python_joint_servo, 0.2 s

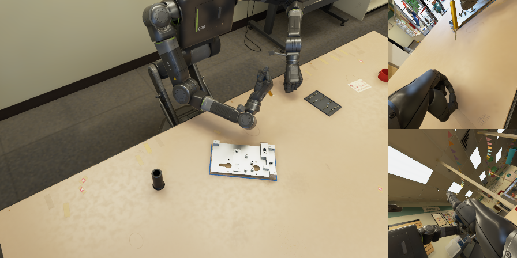R joints 35 -1 -28 62 142 -94 -10, 373 41 248, -87 32 38, 48 69 54, 0, tips 67 94 79, 21 46 83, 5 40 80, -12 36 75, -29 46 77. L joints 19 70 -44 121 47 -43 21, 380 269 10, 0 0 -100, -87 50 0, 0, tips 18 -39 106, 20 -51 107, 6 -44 69, -10 -41 62, -21 -40 56. Torso joints 273. Base. Camera 1072 -720 1057, -54 35 -77, 54 84 0
right.servo_j([0.609, -0.020, -0.484, 1.084, 2.486, -1.645, -0.178])
right.gripper.move(0.000)
right.move_thumb(0.067, 0.094, 0.079)
right.move_index(0.021, 0.046, 0.083)
right.move_middle(0.005, 0.040, 0.080)
right.move_ring(-0.012, 0.036, 0.075)
right.move_little(-0.029, 0.046, 0.077)
left.servo_j([0.340, 1.230, -0.772, 2.111, 0.819, -0.744, 0.364])
left.gripper.move(0.000)
left.move_thumb(0.018, -0.039, 0.106)
left.move_index(0.020, -0.051, 0.107)
left.move_middle(0.006, -0.044, 0.069)
left.move_ring(-0.010, -0.041, 0.062)
left.move_little(-0.021, -0.040, 0.056)
torso.move(0.273)
base.move(0.000, 0.000, 0.000)

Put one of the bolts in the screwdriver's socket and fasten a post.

right.servo_j([0.610, -0.021, -0.484, 1.085, 2.485, -1.646, -0.180])
right.move_thumb(0.064, 0.096, 0.080)
right.move_index(0.021, 0.046, 0.079)
right.move_middle(0.006, 0.041, 0.075)
right.move_ring(-0.012, 0.037, 0.071)
right.move_little(-0.029, 0.046, 0.075)
left.servo_j([0.328, 1.220, -0.775, 2.107, 0.790, -0.741, 0.373])
left.move_thumb(0.018, -0.040, 0.105)
left.move_index(0.020, -0.050, 0.107)
